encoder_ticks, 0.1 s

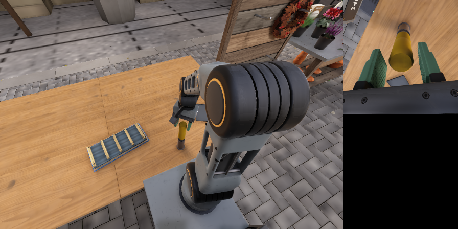R joints 15 -1 135 8 59 24, 314 -44 240, -19 18 -97, 69 72 0, 50. Torso joints 514. Base. Camera 9 138 774, 56 -23 -79, -38 -92 0
2219,2042,3584,2141,2719,2321,50,514,0,0,2048

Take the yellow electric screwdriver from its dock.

2218,2079,3601,2146,2663,2311,50,514,0,0,2048
